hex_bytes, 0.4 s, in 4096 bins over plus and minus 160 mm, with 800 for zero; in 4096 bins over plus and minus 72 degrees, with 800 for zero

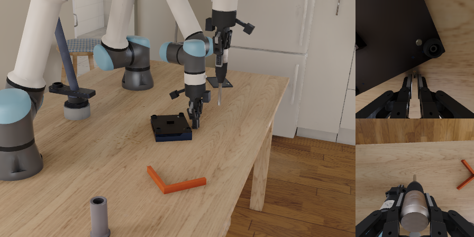R 148 355 1326, 0 100 0, -38 0 -92, 37. L 82 632 1444, 6 100 -5, 34 3 94, 10. Camera 658, 1 39 92, 100 -2 0

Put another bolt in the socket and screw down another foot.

800801800800800800AD3800800800800800800FFF
